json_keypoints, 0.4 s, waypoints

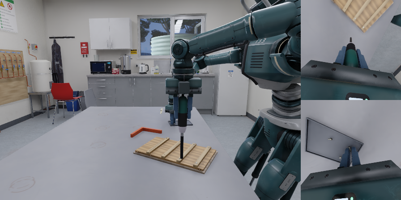R 468 -290 15, 0 0 -100, 68 73 0, 8. L 468 321 233, 0 0 -100, -100 1 0, 30. Base. Camera 529 948 404, 7 -98 -19, -100 -7 -1
{"right": {"points": [467.5, -289.4, 135.0, 458.5, -299.9, 15.0, 477.7, -279.3, 15.1]}, "left": {"points": [467.8, 320.7, 352.7, 442.4, 321.1, 232.8, 492.7, 320.6, 232.7]}, "base": [0.0, 0.0, 0.000]}

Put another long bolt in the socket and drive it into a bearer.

{"right": {"points": [466.6, -289.9, 133.1, 460.4, -297.4, 13.0, 474.2, -282.7, 13.1]}, "left": {"points": [468.0, 320.7, 353.4, 457.7, 321.0, 233.4, 477.7, 320.8, 233.4]}}
